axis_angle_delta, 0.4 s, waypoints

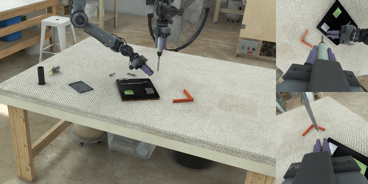R 419 -21 901, 85 23 -48, 25 -97 -4, 11. L 461 1 1080, 0 0 -100, -100 0 0, 35. Base. Camera 1672 -1291 1663, -65 61 -45, 66 75 6

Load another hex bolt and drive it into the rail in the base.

right position: -5.7 -6.3 -2.0; rotation: 0.45 0.54 -0.71 24.2; gripper: 1.4
left position: -3.1 1.0 -1.5; gripper: 0.0
base: 0.0 0.0 0.0
